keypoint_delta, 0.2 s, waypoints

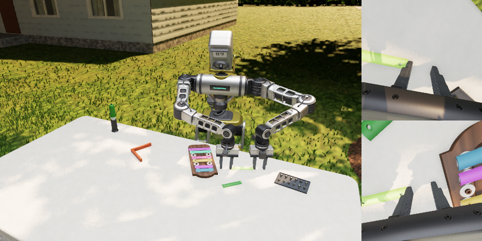R 222 822 1154, -2 100 0, -100 -2 7, 39. L 395 821 1144, 1 100 0, 100 -1 -6, 39. Base. Camera 835, -1 43 90, 100 2 0

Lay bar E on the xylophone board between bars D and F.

R503498501509499500500501500 L497498500501501500492499501
